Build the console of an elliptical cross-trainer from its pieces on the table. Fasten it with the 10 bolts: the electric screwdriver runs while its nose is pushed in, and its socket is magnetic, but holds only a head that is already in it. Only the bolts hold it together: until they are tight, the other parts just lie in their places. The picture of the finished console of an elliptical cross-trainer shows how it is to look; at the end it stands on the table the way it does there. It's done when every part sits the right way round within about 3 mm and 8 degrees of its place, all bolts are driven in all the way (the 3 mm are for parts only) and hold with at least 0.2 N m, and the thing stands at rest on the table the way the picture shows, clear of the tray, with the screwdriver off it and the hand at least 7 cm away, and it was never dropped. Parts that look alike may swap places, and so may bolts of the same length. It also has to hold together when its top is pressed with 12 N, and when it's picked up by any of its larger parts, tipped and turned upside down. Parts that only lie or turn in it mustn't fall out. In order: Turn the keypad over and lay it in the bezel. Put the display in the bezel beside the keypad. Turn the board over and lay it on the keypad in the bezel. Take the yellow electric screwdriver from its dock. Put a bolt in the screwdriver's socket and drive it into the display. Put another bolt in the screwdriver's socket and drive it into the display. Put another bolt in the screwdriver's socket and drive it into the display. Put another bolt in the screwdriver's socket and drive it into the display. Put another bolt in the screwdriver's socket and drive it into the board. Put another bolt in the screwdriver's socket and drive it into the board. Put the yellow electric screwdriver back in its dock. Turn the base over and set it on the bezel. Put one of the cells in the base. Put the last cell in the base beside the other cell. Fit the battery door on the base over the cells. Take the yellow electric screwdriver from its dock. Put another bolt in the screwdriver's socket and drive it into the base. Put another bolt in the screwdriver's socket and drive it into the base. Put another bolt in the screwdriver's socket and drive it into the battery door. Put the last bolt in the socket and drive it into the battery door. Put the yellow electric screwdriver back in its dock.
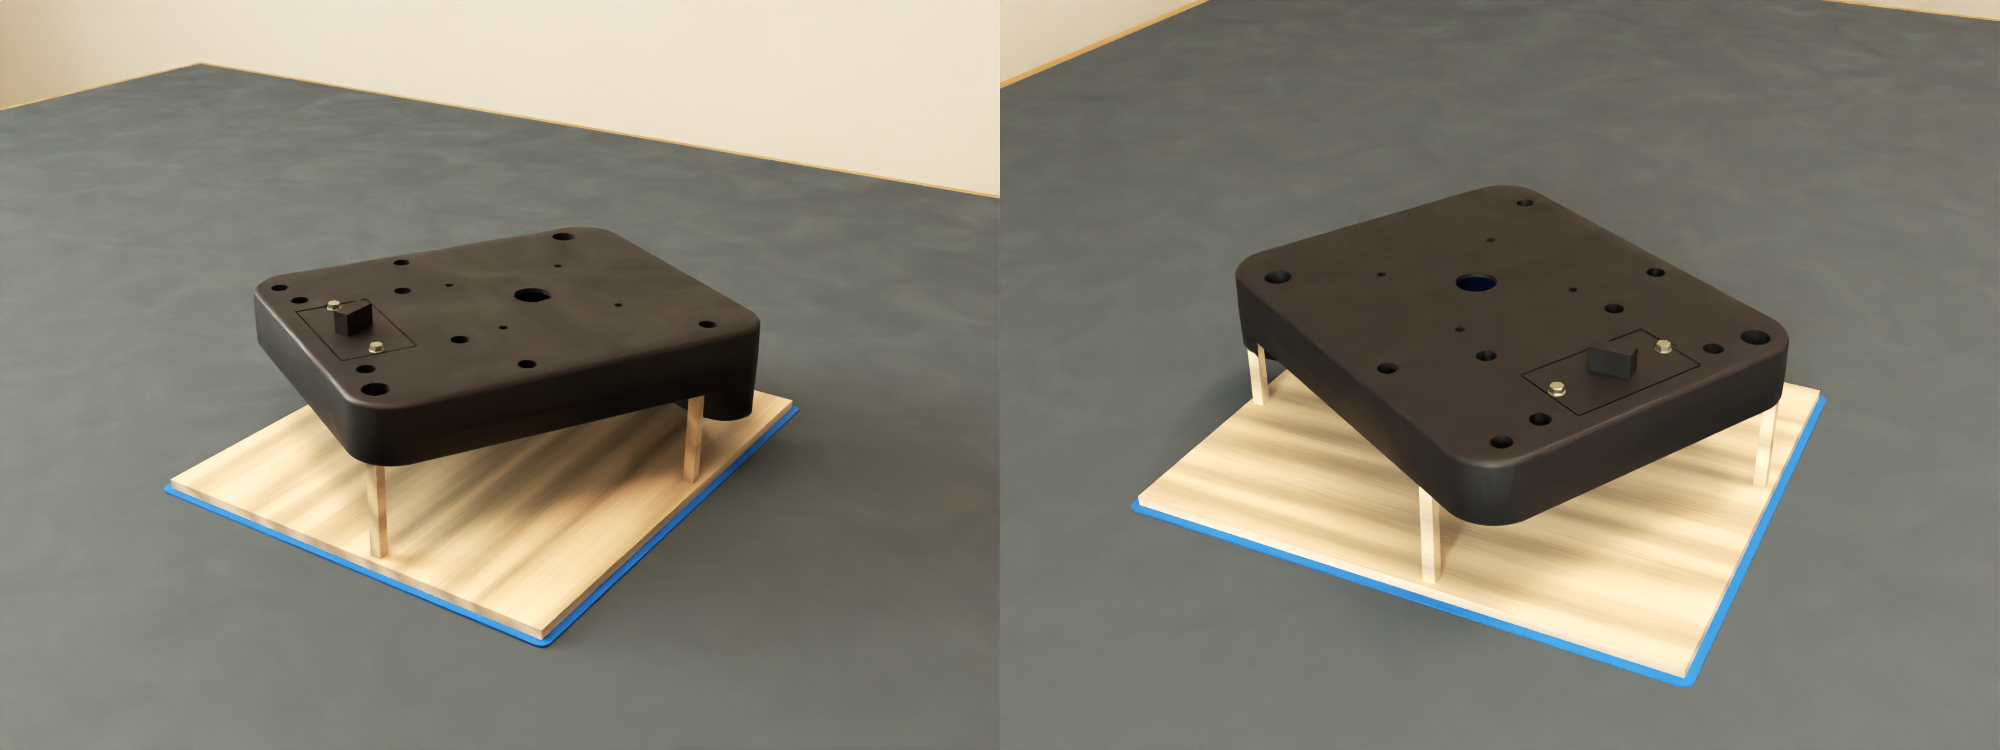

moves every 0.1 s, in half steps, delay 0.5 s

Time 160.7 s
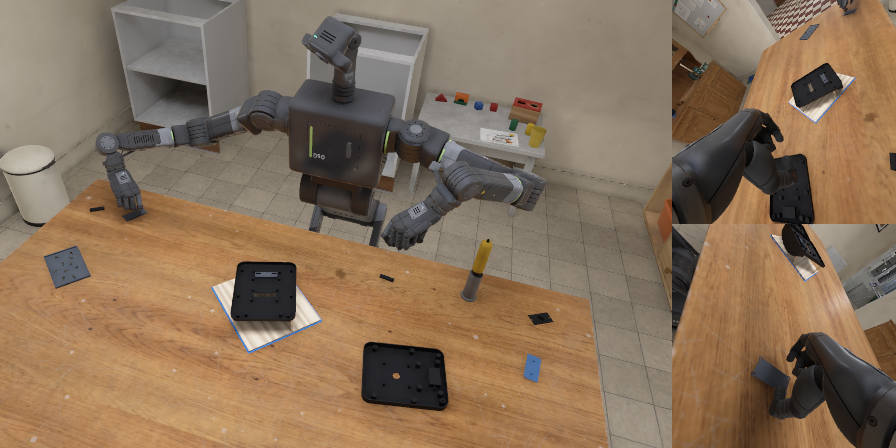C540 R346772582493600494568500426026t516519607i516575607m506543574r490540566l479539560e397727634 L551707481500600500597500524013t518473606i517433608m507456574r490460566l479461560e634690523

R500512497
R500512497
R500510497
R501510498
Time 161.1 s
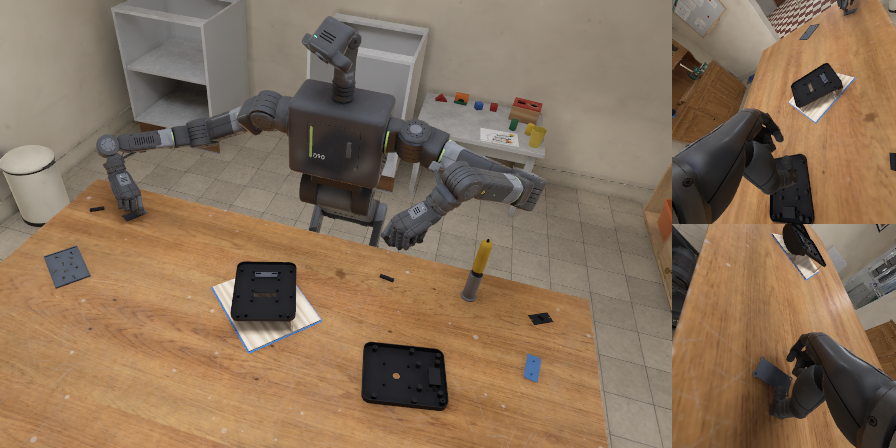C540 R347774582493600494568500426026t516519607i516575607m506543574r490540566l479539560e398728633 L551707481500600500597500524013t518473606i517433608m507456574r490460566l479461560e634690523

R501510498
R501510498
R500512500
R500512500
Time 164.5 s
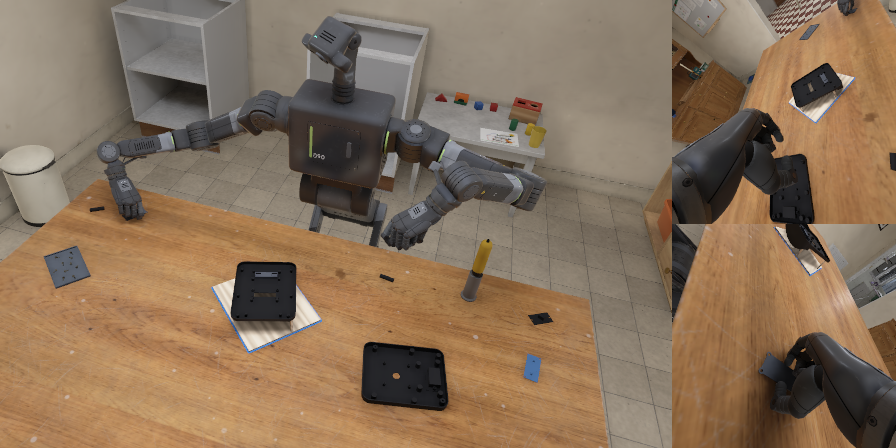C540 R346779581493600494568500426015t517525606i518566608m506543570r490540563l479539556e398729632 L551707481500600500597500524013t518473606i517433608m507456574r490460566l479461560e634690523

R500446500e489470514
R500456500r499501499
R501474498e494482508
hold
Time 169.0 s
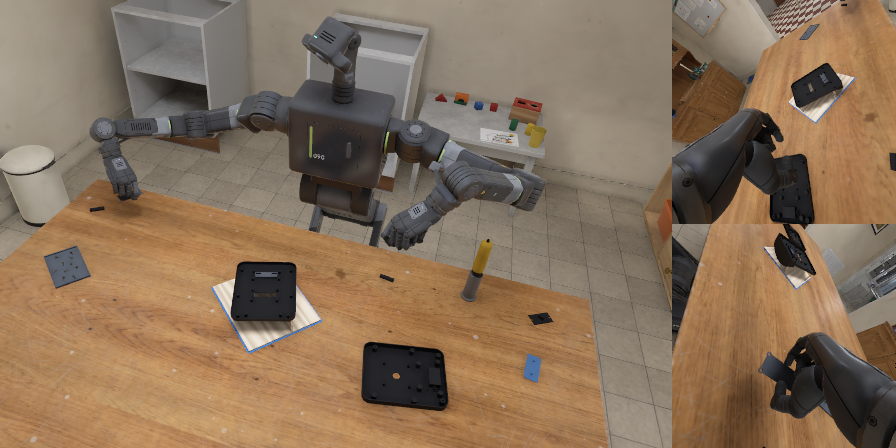C540 R346759581493600494568500426015t517525607i517566608m506544566r490542558l479541553e395721636 L551707481500600500597500524013t518473606i517433608m507456574r490460566l479461560e634690523

R582470430501514498500
R588474429501514498500
R593476425500514497500
R593478428498514499500e508510499
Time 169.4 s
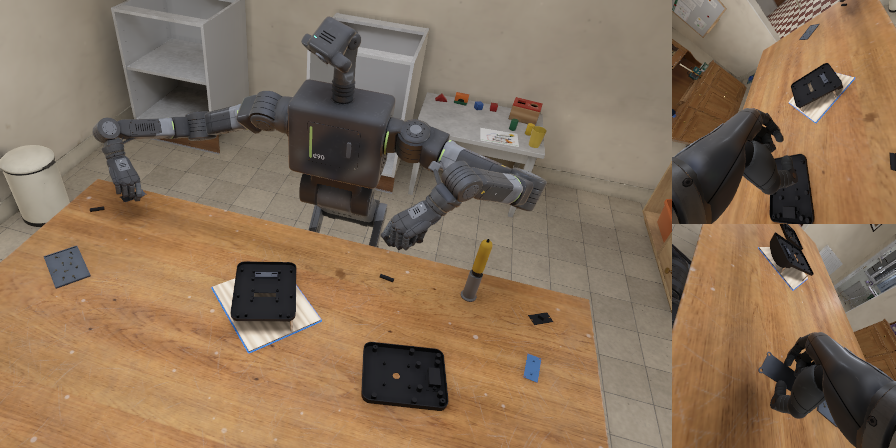C540 R353756576493600494564500423015t517525607i517566608m506544566r490542558l479541553e398724638 L551707481501600500597500524013t518473606i517433608m507456574r490460566l479461560e634690523

R592480430498516499500
R591484431500516500500
R591486429500516500500
R592488427500514500500
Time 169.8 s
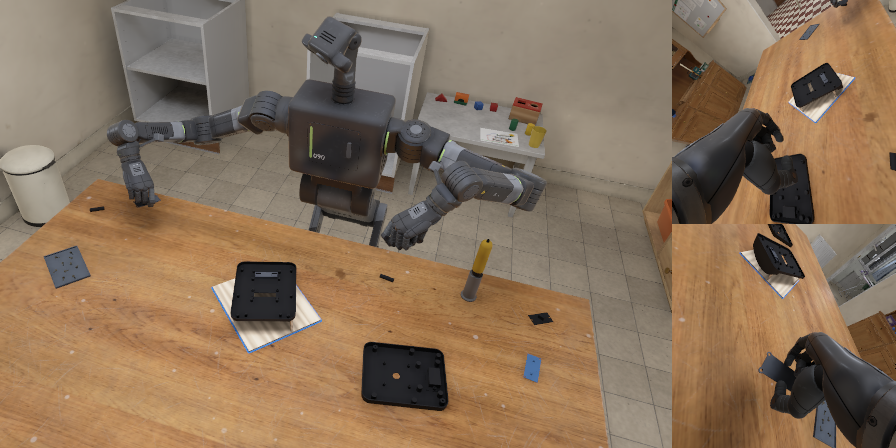C540 R370751563493600496557501418015t517526607i517566608m506544566r490542558l479541553e401728638 L551707481501600500597500524013t518473606i517433608m507456574r490460566l479461560e634690523

R591488429500514497500
R591492429500516497500
R588492429498516499500
R589496427498516499500
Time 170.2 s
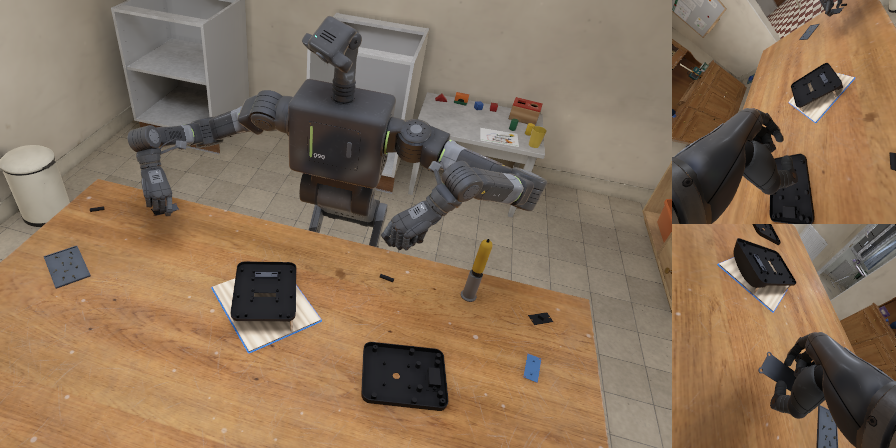C540 R387748549492600497548501412015t517526607i517566608m506544566r490542558l479541553e400729636 L551707481500600500597500524013t518473606i517433608m507456574r490460566l479461560e634689523

R590498426498514499500e457478421
R589500425500514500500e470500401
R588502426500516500500
R588504426498516499500
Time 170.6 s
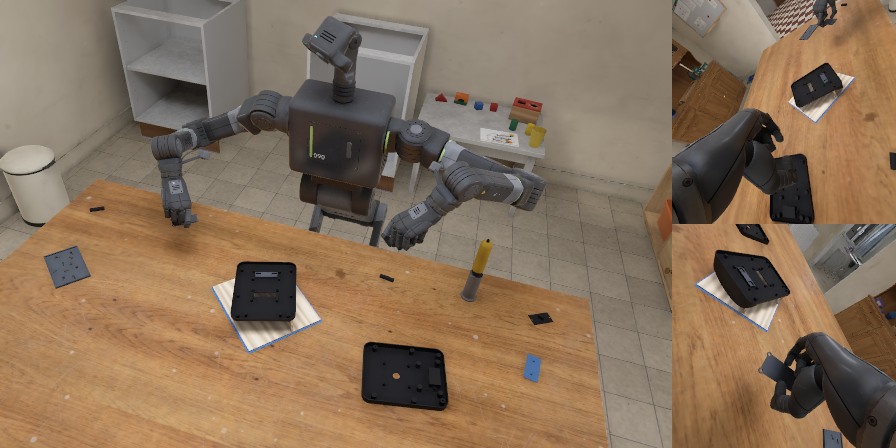C540 R405747536493600498539501408015t517526607i517566608m506544566r490542558l479541553e394726629 L551707481501600500597500524013t518473606i517433608m507456574r490460566l479461560e634689523

R589508427498516499500
R589506427498516499500
R592508427500516500500
R592512427500514500500
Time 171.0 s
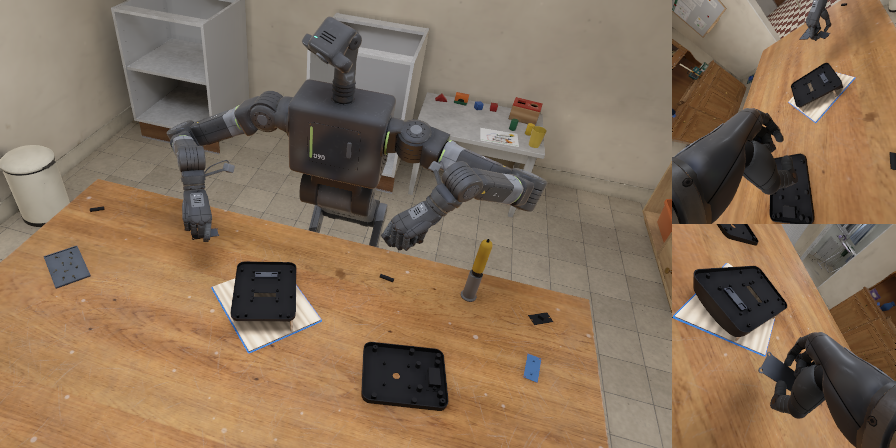C540 R422747522493600499530502405015t517526607i517566608m506544566r490542558l479541553e388725611 L551707481501600499597500524013t518473606i517433608m507456574r490460566l479461560e634689523

R589516427500514500500
R588516432498514499500
R585518439498514499500
R574524451500512500500
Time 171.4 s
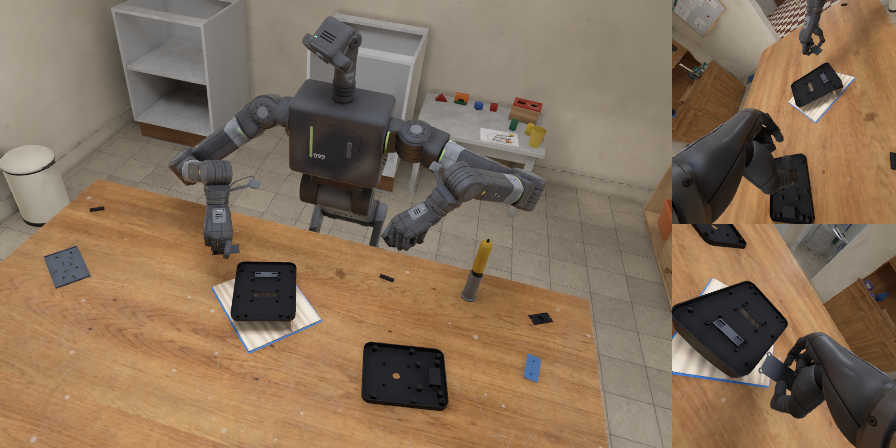C540 R440748508493600500519501402015t517526607i517566608m506544566r490542558l479541553e397737586 L551707481501600500597500524013t518473606i517433608m507456574r490460566l479461560e634689523

R551534466500508500500
R529540479
R512540491498502499500
R501530498
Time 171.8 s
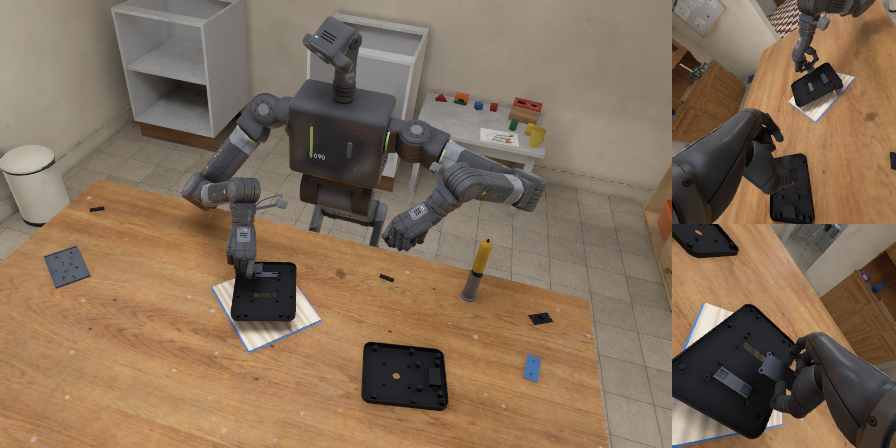C540 R457752494494600501510502401015t517526607i518566608m506544566r490542558l479541553e412744567 L552707481500600500597500524013t518473606i517433608m507456574r490460566l479461560e634689523

R499516502
hold
hold
hold
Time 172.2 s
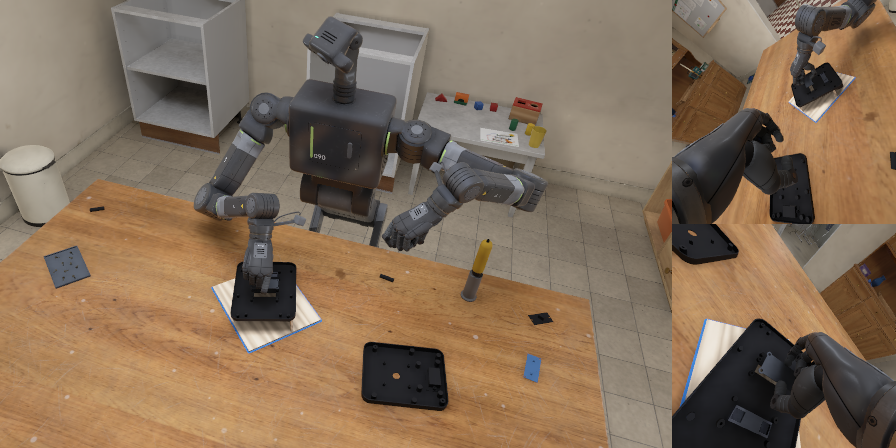C540 R465759489494600502506502400015t517526607i518566608m506544566r490542558l479541553e419747564 L552707481500600500597500524013t518473606i517433608m507456574r490460566l479461560e634689523

hold
hold
hold
hold
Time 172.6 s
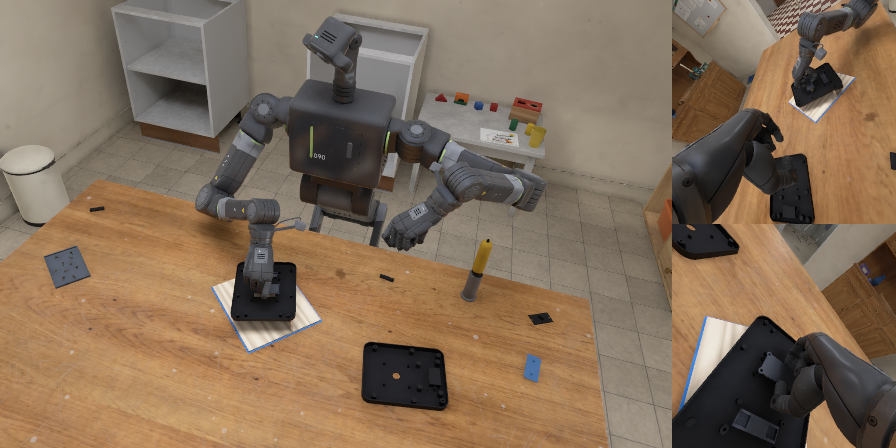C540 R465762489494600501506502400015t517526607i518566608m506544566r490542558l479541553e419747565 L552707481500600500597500524013t518473606i517433608m507456574r490460566l479461560e634689523

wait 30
R496504502
R494510501
R494512501
R497508500
hold
hold
hold
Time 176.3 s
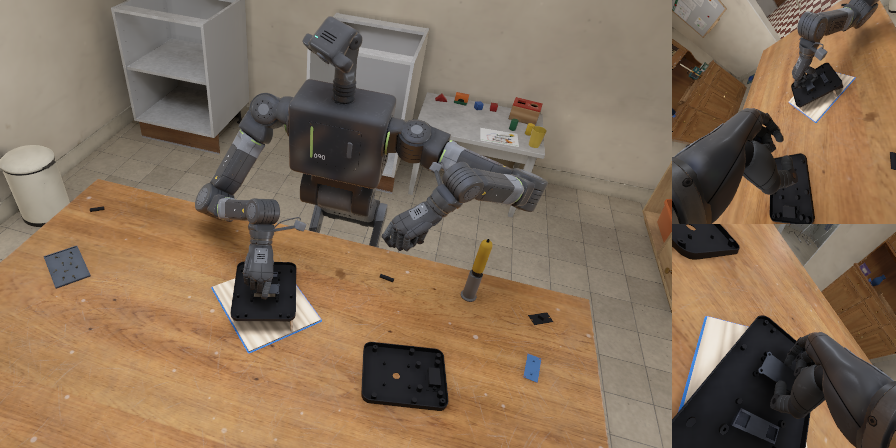C540 R465763489494600501506502400015t517526607i518566608m506544566r490542558l479541553e418748566 L552707481500600500597500524013t518473606i517433608m507456574r490460566l479461560e634689523

hold
hold
hold
Rt501502499
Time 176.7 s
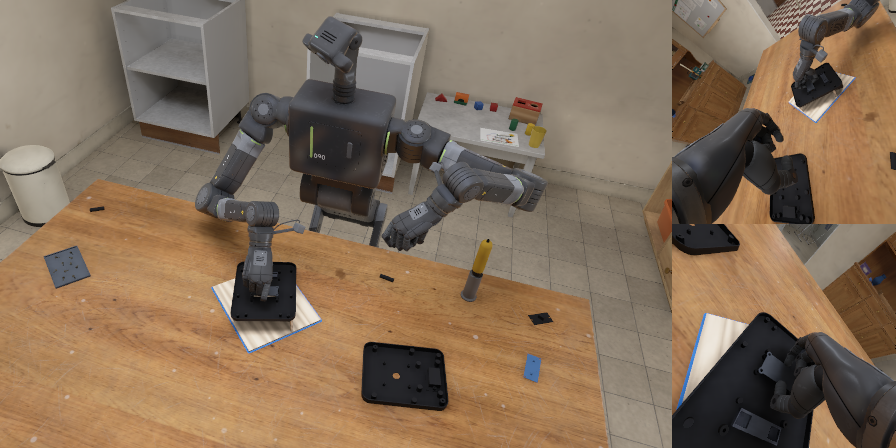C540 R464764489494600501506502400015t517526607i518566608m506544566r490542558l479541553e418748566 L552707481500600500597500524013t518473606i517433608m507456574r490460566l479461560e634689523

hold
Rt500502499
hold
hold
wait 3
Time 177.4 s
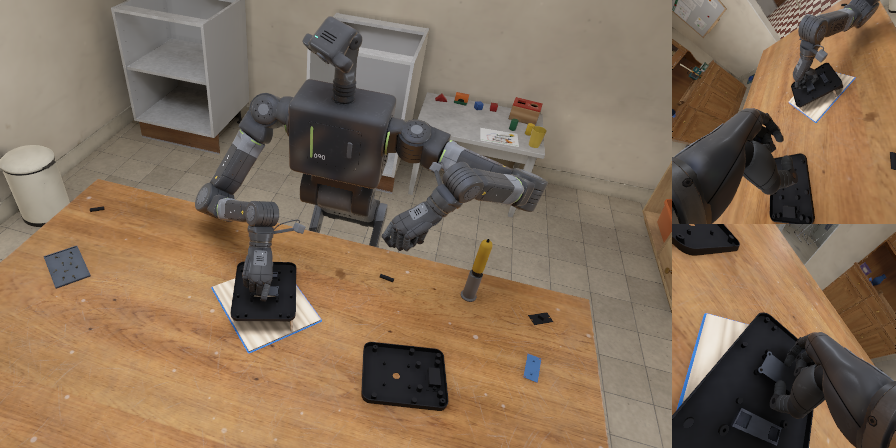C540 R464764489494600501506502400015t518525607i518566608m506544566r490542558l479541553e418748566 L552707481500600500597500524013t518473606i517433608m507456574r490460566l479461560e634689523

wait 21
R499500502497500500500
R499504502
R500508503496500499500
R500508503
R500508503
R499496502
hold
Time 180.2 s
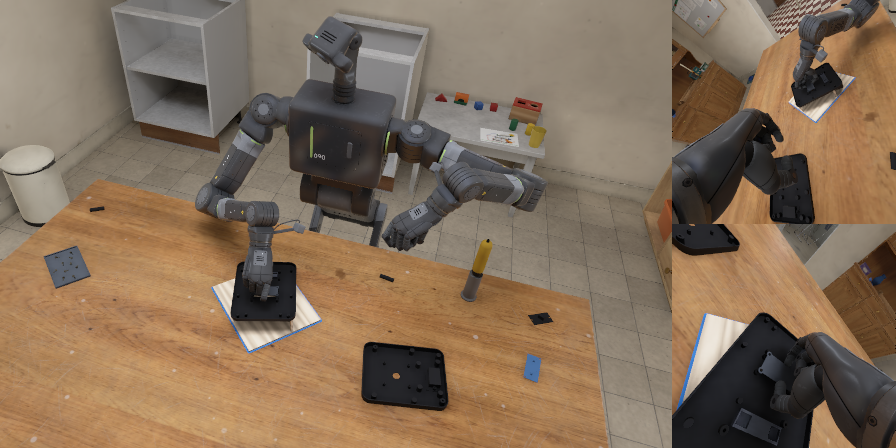C540 R464764489494600500506501400015t518525607i518566608m506544566r490542558l479541553e418748567 L552707481500600500597500524013t518473606i517433608m507456574r490460566l479461560e634689523

hold
hold
hold
hold
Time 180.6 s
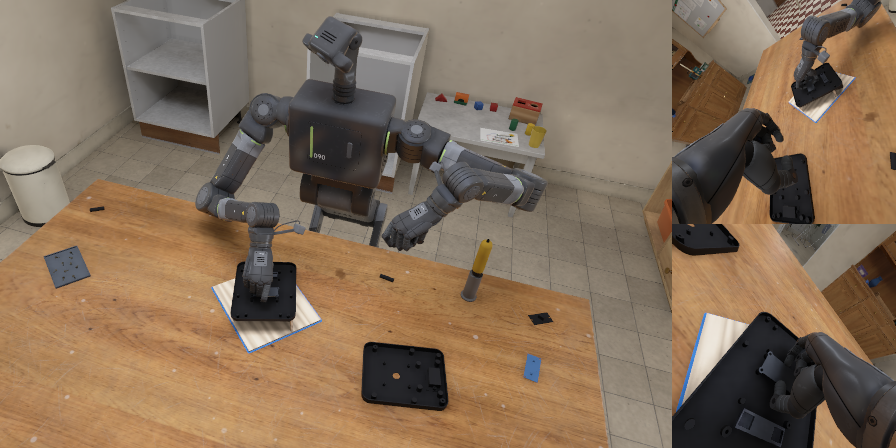C540 R465765489494600499506499400015t518525607i518566607m506544566r490542558l479541553e418749568 L552707481500600500597500524013t518473606i517433608m507456574r490460566l479461560e634689523

hold
hold
hold
hold
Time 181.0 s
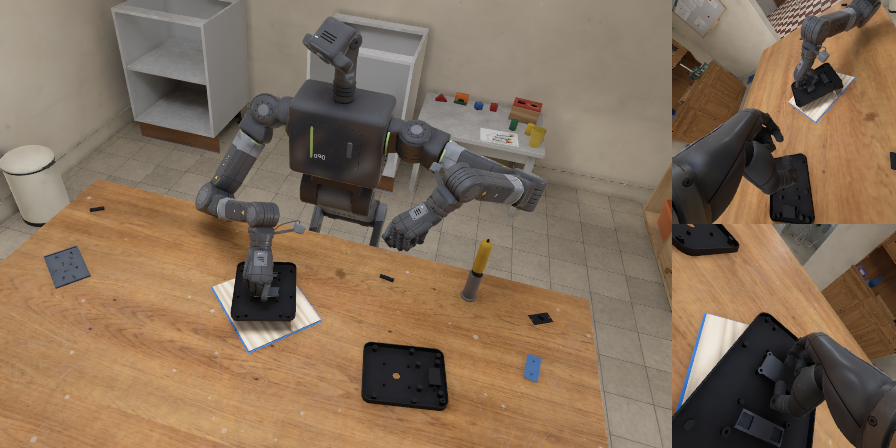C540 R465765489494600499506499400015t518526607i518566608m506544566r490542558l479541553e418749568 L552707481500600500597500524013t518473606i517433608m507456574r490460566l479461560e634689523

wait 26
R499498502500498500500
R497500500
R497502500500498500500
R497504500
R499504502
R499504502
R499504502
hold
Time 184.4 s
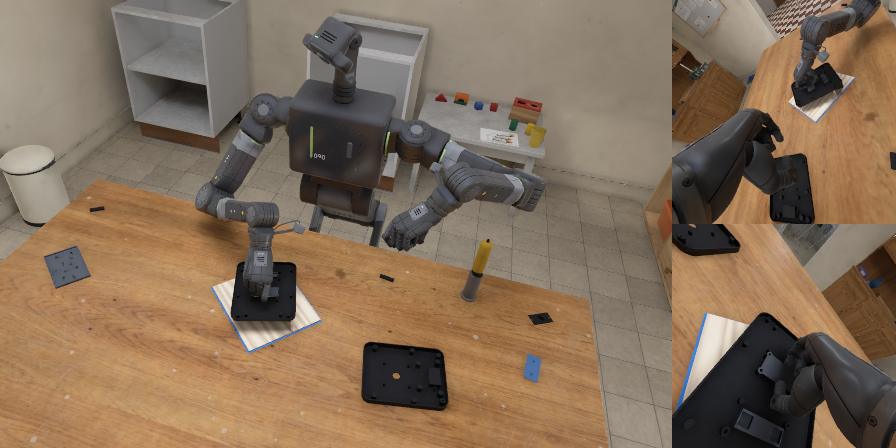C540 R464765489494600499507499400015t518526607i518566608m506544566r490542558l479541553e418748568 L552707481500600500597500524013t518473606i517433608m507456574r490460566l479461560e634689523

R499498502
hold
hold
hold
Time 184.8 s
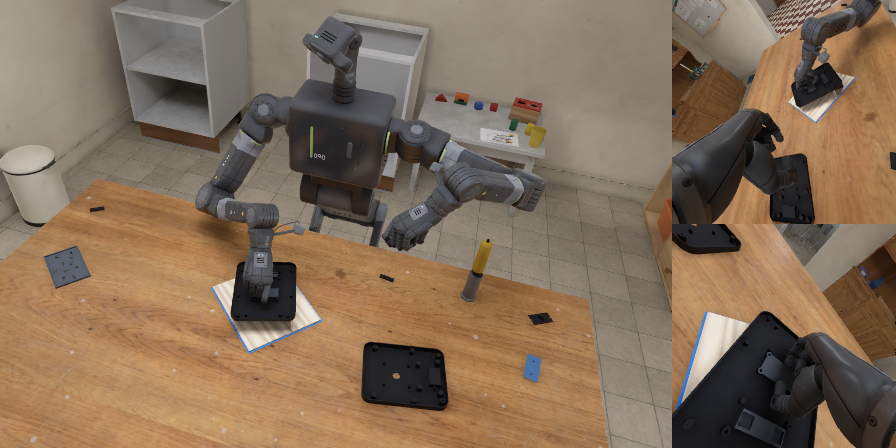C540 R465766489494600499507499400015t518526607i518566608m506544566r490542558l479541553e418749568 L552707481500600500597500524013t518473606i517433608m507456574r490460566l479461560e634689523

hold
hold
hold
hold
hold
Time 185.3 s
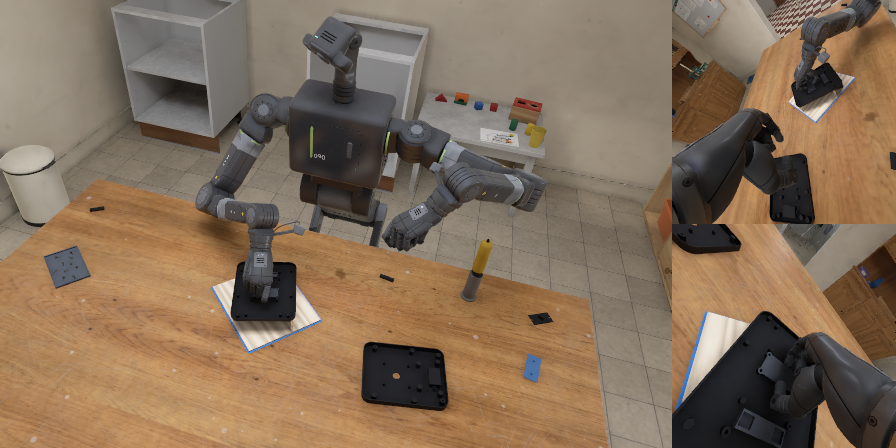C540 R465766489494600499507499400015t518526607i518566608m506544566r490542558l479541553e418749568 L552707481500600500597500524013t518473606i517433608m507456574r490460566l479461560e634689523

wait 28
Ri500498499m500500501r500500501l501500501
Rt500501499i500501500m500499505r500500502l501499504
Rt500500499i500503500m500499508r500499507l500499503
Rm500500506
Rt500499500m500500504r500499504l500500502
Rt499498500i499502500l500500502
Rt499496500i499503500
Rl500500501
Ri500501500
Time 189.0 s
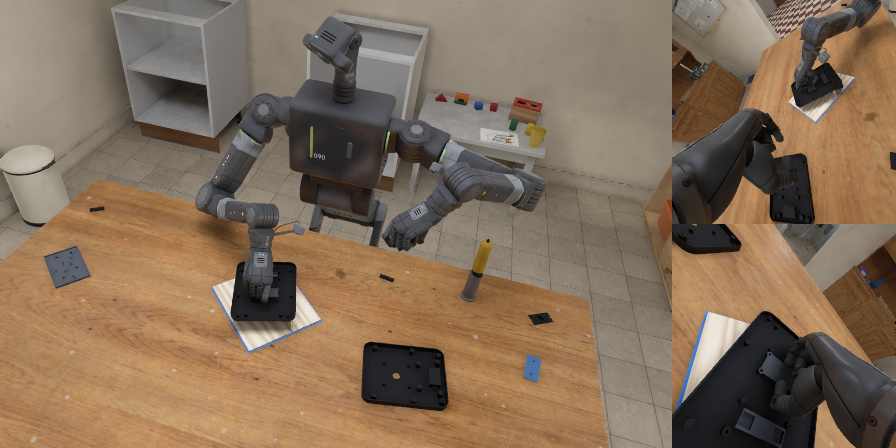C540 R465766489494600499507499400015t517526606i517568608m506543573r490541564l479540556e418749568 L552707481500600500597500524013t518473606i517433608m507456574r490460566l479461560e634689523

Rt500498500i500502500l500499501
Ri500503500
Ri500502500
hold
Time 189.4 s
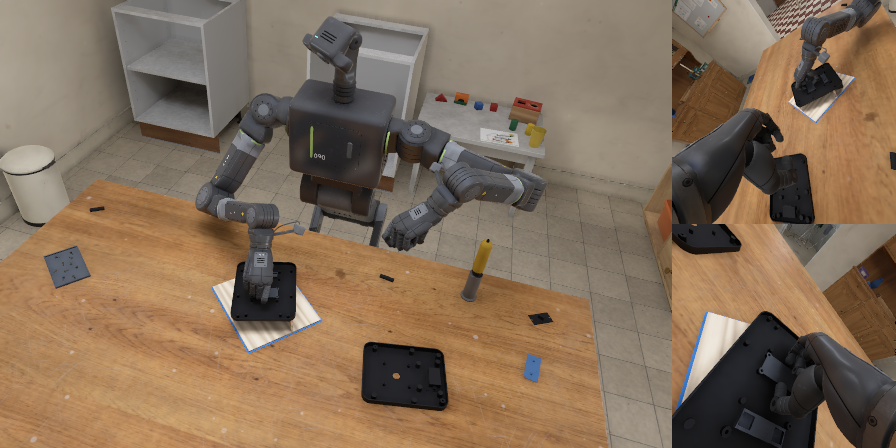C540 R465766489494600499507499400020t516522606i517571608m506543575r490540566l478540558e418749568 L552707481500600500597500524013t518473606i517433608m507456574r490460566l479461560e634689523

R497498500
R497490500
R497480500
R498464503
R496452505
R487438510500494500500
